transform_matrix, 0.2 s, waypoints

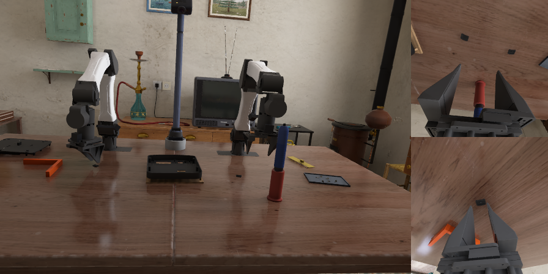R 299 -299 29, 0 -4 -100, 54 84 -3, 31. L 397 294 110, 4 -4 -100, 4 100 -4, 75. Camera 1360 -9 386, -97 11 -23, 10 99 7
right matrix: -0.843 0.538 -0.003 0.299 0.538 0.842 -0.038 -0.299 -0.019 -0.034 -0.999 0.029; gripper: 0.031
left matrix: -0.998 0.040 0.038 0.397 0.038 0.999 -0.038 0.294 -0.040 -0.037 -0.999 0.110; gripper: 0.075

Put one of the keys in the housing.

right matrix: -0.844 0.536 0.002 0.300 0.536 0.844 -0.038 -0.300 -0.022 -0.031 -0.999 0.029
left matrix: -0.998 0.040 0.038 0.397 0.039 0.999 -0.038 0.294 -0.040 -0.037 -0.999 0.110
